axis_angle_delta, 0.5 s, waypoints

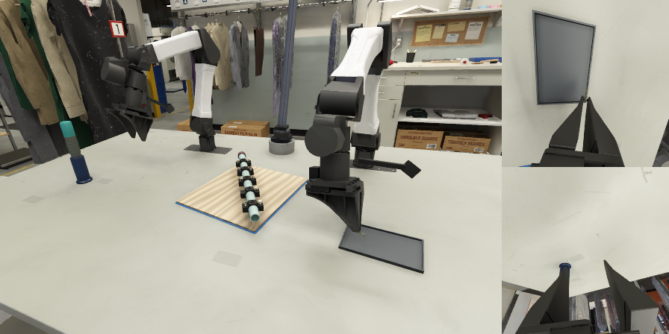R 312 -402 127, 40 -12 -91, 30 95 0, 61. L 495 288 53, 28 9 -96, 94 -23 25, 8. Camera 971 268 381, -84 -35 -41, -37 93 -4

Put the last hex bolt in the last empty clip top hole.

right position: 0.0 0.0 0.0; rotation: -0.77 0.38 -0.52 0.1
left position: 0.1 -8.9 3.5; rotation: -0.81 -0.42 0.41 31.6; gripper: 0.0
